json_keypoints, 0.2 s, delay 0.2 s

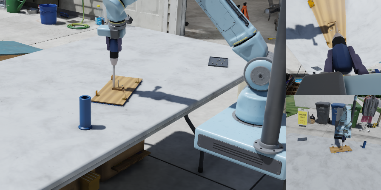R 634 68 188, 7 -17 -98, 92 38 0, 33. Base. Camera -467 1405 680, 55 -75 -37, -80 -60 4
{"arm": {"points": [626.0, 89.2, 305.6, 609.9, 58.3, 187.7, 659.0, 78.6, 187.6]}, "base": [0.0, 0.0, 0.000]}

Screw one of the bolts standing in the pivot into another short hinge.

{"arm": {"points": [624.5, 90.3, 305.5, 623.8, 65.7, 187.7, 642.3, 73.3, 187.7]}, "base": [0.0, -0.1, 0.000]}
